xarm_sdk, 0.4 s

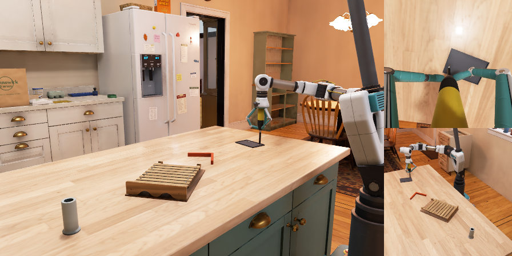R 645 -192 77, -1 2 -100, 93 -36 -2, 20, tips 0 -15 166, 16 9 166, -14 8 166. Base. Camera -245 1261 446, 69 -70 -20, -71 -70 -1
arm.set_servo_cartesian([645.4, -192.0, 76.6, -179.0, -0.8, 68.6])
arm.set_gripper_position(98)
arm.move_thumb(0.0, -15.3, 165.8)
arm.move_index(15.6, 9.3, 166.1)
arm.move_middle(-13.7, 8.1, 166.0)
base.move(0.0, 0.0, 0.0)

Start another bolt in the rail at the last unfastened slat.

arm.set_servo_cartesian([645.9, -196.5, 82.1, -178.9, -0.8, 68.4])
arm.set_gripper_position(23)
arm.move_thumb(0.0, -4.3, 159.8)
arm.move_index(-15.3, -1.9, 141.1)
arm.move_middle(16.3, 0.0, 145.3)
base.move(-0.1, 0.2, 0.0)
